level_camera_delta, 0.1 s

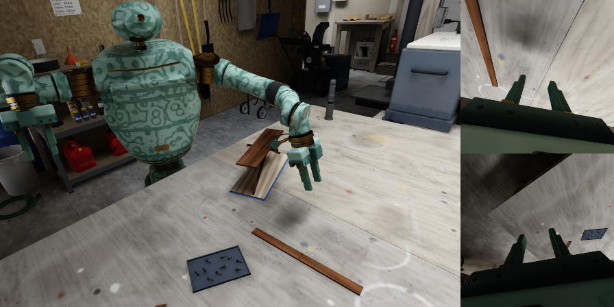R -522 318 634, 10 97 -23, 90 1 44, 46. L 214 476 659, 25 94 -23, 67 0 74, 46. Base. Camera 601, -3 48 87, 100 6 0

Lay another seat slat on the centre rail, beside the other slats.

R499500500500500500500 L500500500500500500500 B521462501
